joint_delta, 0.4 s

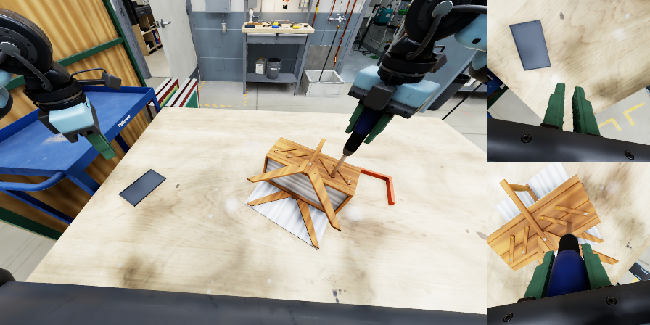R joints 144 45 -101 98 -71 95 102, 506 -245 318, 1 -1 -100, -77 -64 0, 34. L joints 125 64 -79 111 -80 105 -2, 451 337 282, 0 0 -100, -77 -64 0, 12. Torso joints 403. Base. Head 3 48. Camera 193 5 546, 67 4 -74, 5 -100 0

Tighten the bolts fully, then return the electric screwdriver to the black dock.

R495501497502499496499490 L500499500499500500500500 B500500500
